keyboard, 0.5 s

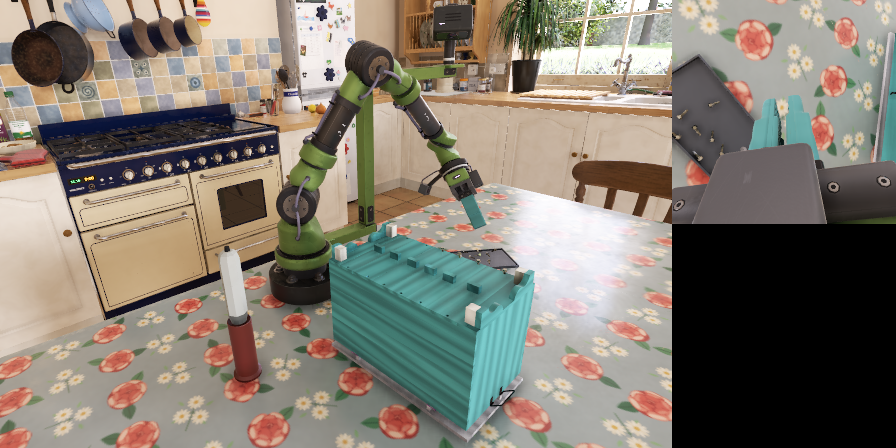R 313 372 860, 28 75 -60, -40 -47 -78, 10. Camera 500, -2 39 92, 100 5 0

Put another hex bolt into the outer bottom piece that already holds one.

> d9 f50 w54 i16 e7 l18
